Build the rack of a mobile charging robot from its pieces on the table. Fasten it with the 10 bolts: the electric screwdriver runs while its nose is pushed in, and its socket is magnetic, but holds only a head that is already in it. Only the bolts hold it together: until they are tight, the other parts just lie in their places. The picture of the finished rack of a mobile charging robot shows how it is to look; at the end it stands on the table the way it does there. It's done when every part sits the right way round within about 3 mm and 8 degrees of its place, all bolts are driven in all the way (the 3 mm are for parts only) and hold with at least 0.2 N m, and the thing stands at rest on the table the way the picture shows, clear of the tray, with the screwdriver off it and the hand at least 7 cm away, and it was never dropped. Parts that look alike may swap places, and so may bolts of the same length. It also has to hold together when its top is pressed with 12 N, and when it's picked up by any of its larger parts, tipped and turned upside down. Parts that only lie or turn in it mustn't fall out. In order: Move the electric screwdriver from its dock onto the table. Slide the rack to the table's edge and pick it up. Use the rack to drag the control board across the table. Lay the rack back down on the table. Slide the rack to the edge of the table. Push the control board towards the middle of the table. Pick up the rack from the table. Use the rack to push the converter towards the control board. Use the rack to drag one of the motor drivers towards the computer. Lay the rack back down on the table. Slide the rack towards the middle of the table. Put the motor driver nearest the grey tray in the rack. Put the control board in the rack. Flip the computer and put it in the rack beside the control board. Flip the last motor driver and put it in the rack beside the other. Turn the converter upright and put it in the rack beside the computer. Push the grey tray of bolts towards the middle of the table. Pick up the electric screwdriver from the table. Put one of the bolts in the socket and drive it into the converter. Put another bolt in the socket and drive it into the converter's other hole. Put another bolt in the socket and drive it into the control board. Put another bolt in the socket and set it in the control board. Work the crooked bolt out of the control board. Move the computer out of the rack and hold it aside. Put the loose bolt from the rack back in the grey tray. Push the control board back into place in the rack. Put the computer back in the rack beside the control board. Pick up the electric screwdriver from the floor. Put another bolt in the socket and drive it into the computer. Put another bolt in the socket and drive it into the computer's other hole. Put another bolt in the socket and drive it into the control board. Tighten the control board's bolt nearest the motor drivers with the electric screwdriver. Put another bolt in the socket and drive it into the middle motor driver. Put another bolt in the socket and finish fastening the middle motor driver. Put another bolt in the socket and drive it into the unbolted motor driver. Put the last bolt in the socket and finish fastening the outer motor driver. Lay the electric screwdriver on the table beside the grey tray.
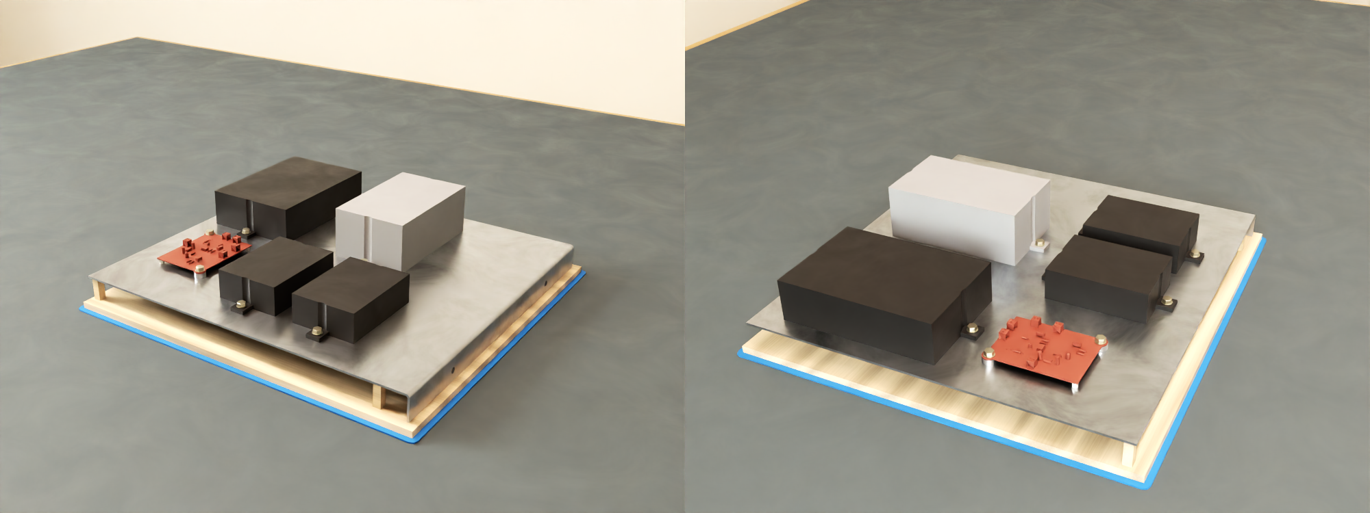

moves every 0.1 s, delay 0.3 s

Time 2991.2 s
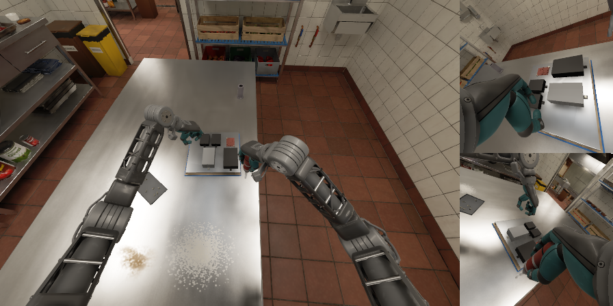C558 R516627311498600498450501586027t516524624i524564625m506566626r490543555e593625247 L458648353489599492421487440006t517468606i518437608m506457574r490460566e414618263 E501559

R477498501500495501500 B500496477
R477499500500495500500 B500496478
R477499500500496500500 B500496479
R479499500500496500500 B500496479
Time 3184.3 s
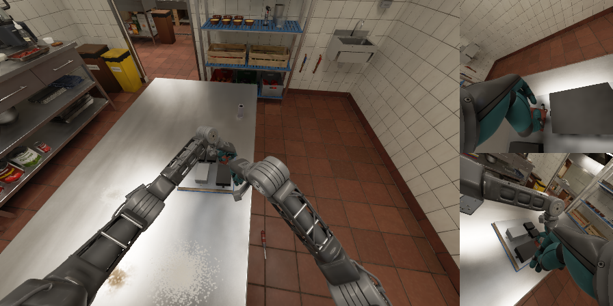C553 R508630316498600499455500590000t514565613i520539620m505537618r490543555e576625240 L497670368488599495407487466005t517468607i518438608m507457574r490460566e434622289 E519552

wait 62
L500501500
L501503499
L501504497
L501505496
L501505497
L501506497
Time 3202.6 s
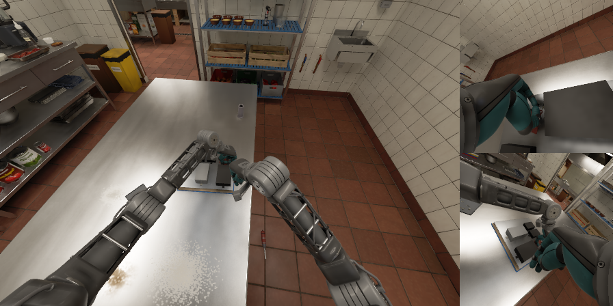C553 R508630316498600499455500590000t514565613i520539620m505537618r490543555e576625240 L497674367488599496407487466000t518460606i519445607m507456569r490459560e434624287 E519552

hold
hold
Li500502499
hold
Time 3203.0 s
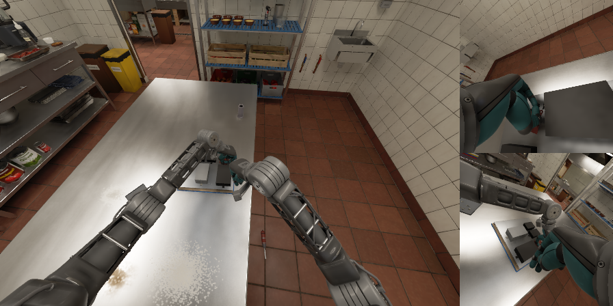C553 R508630316498600499455500590000t514565613i520539620m505537618r490543555e576625240 L497673367488599496407487466000t518459606i519446607m507456569r490459560e434623287 E519552

Lt500499499
hold
hold
L501499500t500499500
L501498500
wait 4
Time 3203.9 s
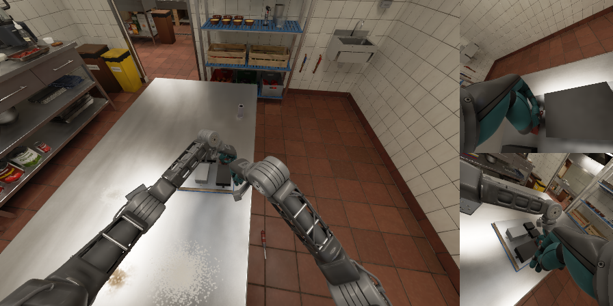C553 R508630316498600499455500590000t514565613i520539620m505537618r490543555e576625240 L498673367488599496407487466000t518459606i519446607m507456569r490459560e434623287 E519552

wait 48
L499496502500500501500r500500501
L498491505t500502500i500499500m500500502r500500503
L497486507t500506501i499495501m500501504r500501505
L496486507i499495501r500501505
L497490505m500501503
Lm499500502r500500501
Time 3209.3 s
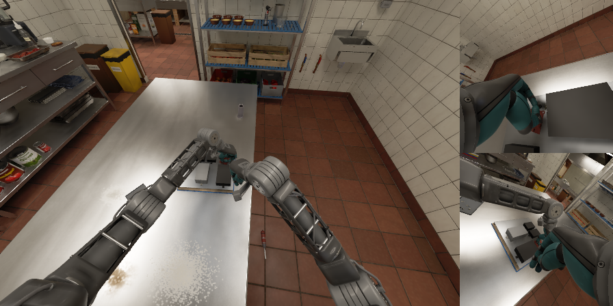C553 R508630316498600499455500590000t514565613i520539620m505537618r490543555e576625240 L497671368487599496407486466000t518459606i519446607m507456569r490459561e434622288 E519552

hold
hold
hold
hold
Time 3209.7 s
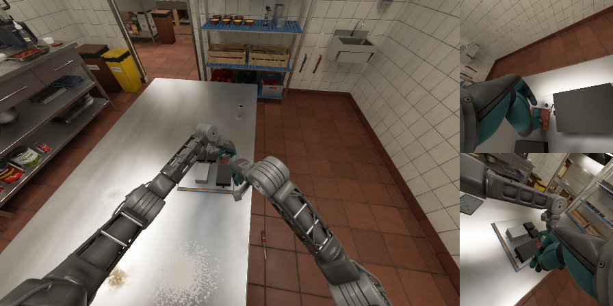C552 R508630316498600499455500590000t514565613i520539620m505537618r490543555e576625240 L496667370487599496407486466001t518465607i518441608m506457574r490460566e434620290 E519552

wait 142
L500500500499500500500
L501500499497503500500
L502500498496508500500
L503500497494512499500
L503501496492515499500i500499500
L504502495491516499500
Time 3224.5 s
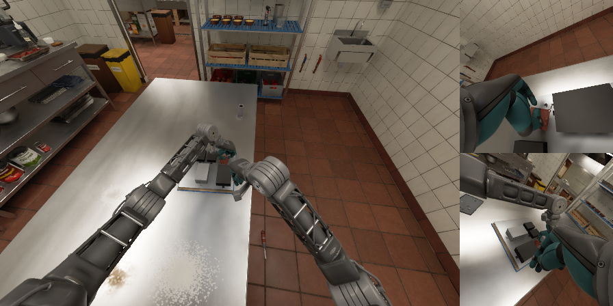C553 R508630316498600499455500590000t514565613i520539620m505537618r490543555e576625240 L496668369487599494407485467001t518465607i518441608m506457574r490460566e435620290 E519552

L504502496491516499500
L503502496492515499500
L502501497495511499500
L501501497498505500500
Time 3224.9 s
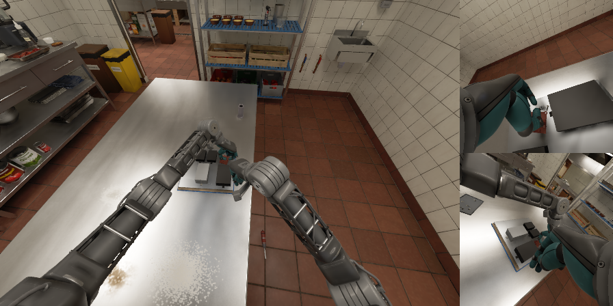C553 R508630316498600499455500590000t514565613i520539620m505537618r490543555e576625240 L498668368486598487402484488001t518465607i518440608m506457574r490460566e442612295 E519552

L499501497499502501500
L498502497
hold
hold
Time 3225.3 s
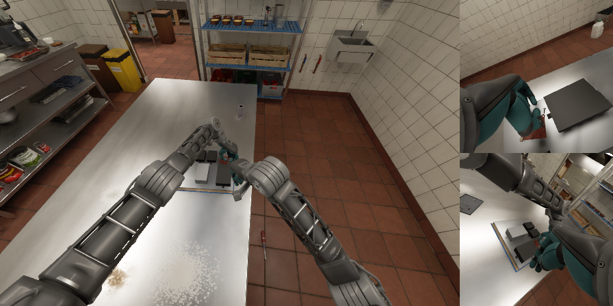C552 R508630316498600499455500590000t514565613i520539620m505537618r490543555e576625240 L499668366485597481401486505001t518465607i518440608m506457574r490460566e454597299 E519552

hold
L500500500
hold
hold
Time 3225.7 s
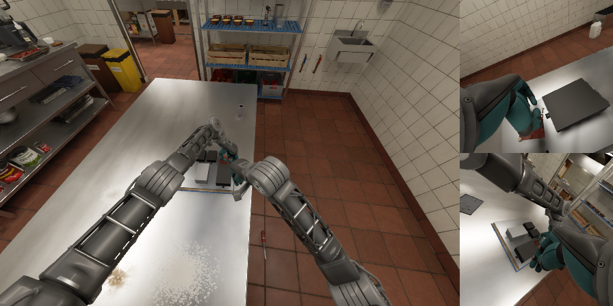C552 R508630316498600499455500590000t514565613i520539620m505537618r490543555e576625240 L498669366484597481401485506001t518465607i518440608m506457574r490460566e454597299 E519552

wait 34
L499494500
L498486499
L496483497
L496484497
L498489498
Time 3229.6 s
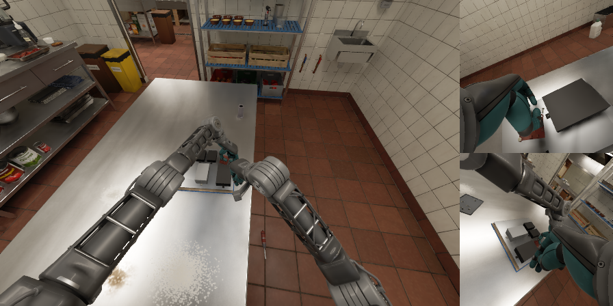C552 R508630316498600499455500590000t514565613i520539620m505537618r490543555e576625240 L498668366484597481401485505001t518465607i518440608m506457574r490460566e453598299 E519552

hold
hold
hold
hold
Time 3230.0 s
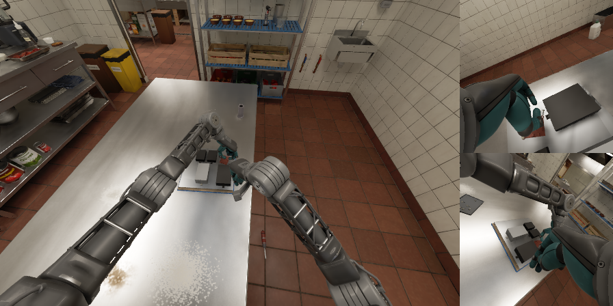C553 R508630316498600499455500590000t514565613i520539620m505537618r490543555e576625240 L497662365484597481401485505001t518465607i518440608m506457574r490460566e446605298 E519552

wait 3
L498500500 B500500499
L495500500500499500500 B500500497
L492500501500498500500 B500500494
L490500501 B500499492
L488500500500498500500 B500499490
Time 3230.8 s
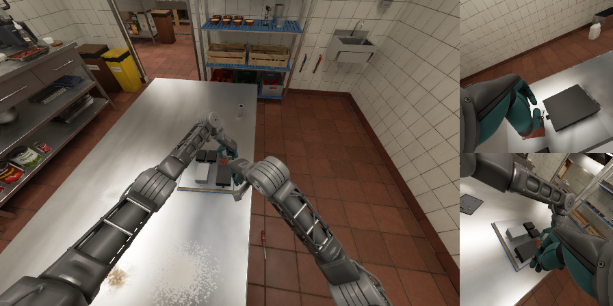C553 R508630316498600499455500590000t514565613i520539620m505537618r490543555e576625240 L497661365484597481401485506001t518465607i518440608m506457574r490460566e446605298 E519552

L486501500500497500500 B500499489
L482500500500497500500 B500499487
L479500500500497500500 B500499484
L478500500500497500500 B501499482
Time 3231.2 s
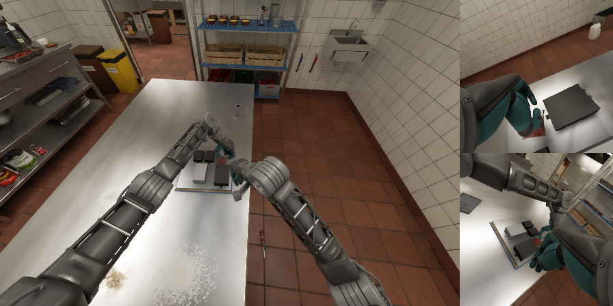C552 R503626315498600499456500590000t514565613i520539620m505537618r490543555e571622238 L489658364484597481401485504001t518465607i518440608m506457574r490460566e438604296 E519552

L477500500500496500500 B501499481
L475499500500496500500 B500499480
L472501498500496500500 B500499479
L471501497499495500500 B500499477
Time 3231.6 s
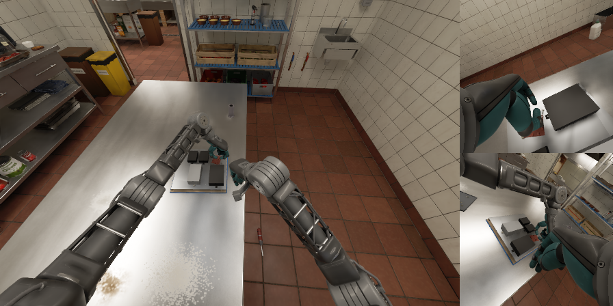C552 R503628317498600499456500590000t514565613i520539620m505537618r490543555e571624240 L481660366485597480401485499001t518465607i518440608m506457574r490460566e431610296 E519552

L470500498499495500500 B500498476
L469500498500495500500 B501498476
L468501496500495500500 B501498476
L468499496500495500500 B500499475
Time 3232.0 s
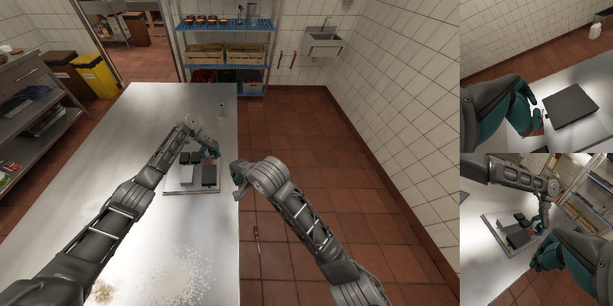C553 R508629315498600499456500590000t514565613i520539620m505537618r490543555e576624238 L475661364487597479401485493001t518465607i518440608m506457574r490460566e427615292 E519552

L468500495500495500500 B500499474
L469501494500495500500 B501499474
L469500494500495500500 B501498475
L470499494500495500500 B501498476
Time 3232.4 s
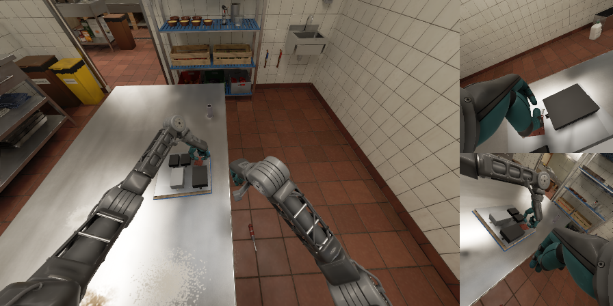C551 R507627316498600499456500590000t514565613i520539620m505537618r490543555e575622239 L460659363488597478402485486001t518465607i518440608m506457574r490460566e416616289 E519552

L470500493500495500500e476502488 B501498476
L472500493500495500500 B501499477
L473500493500496500500 B500499478
L475500493500496500500 B500499479
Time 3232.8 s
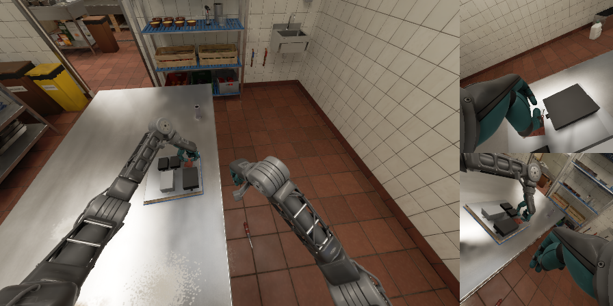C553 R509628318498600499456500590000t514565613i520539620m505537618r490543555e577623241 L450660362490597478404485478001t518465607i518440608m506457574r490460566e409620286 E519552

L476501492499496500500 B501499480
L478501493499496500500 B501499482
L480499495500497500500 B500499483
L483500493500497500500 B500499485
